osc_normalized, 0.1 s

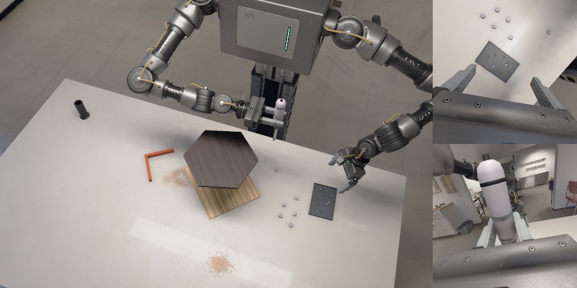R 338 142 384, -9 100 0, 100 9 0, 34. L 352 390 170, 17 -29 -94, -87 -50 0, 110. Base. Camera 1138 277 1402, -50 -24 -83, -40 92 -3

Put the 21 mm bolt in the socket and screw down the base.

[0.000, 0.000, 0.000, 0.000, 0.000, 0.000, 1.00, 0.006, 0.000, -0.097, 0.000, 0.000, 0.000, -1.00, 0.000, 0.000, 0.000]
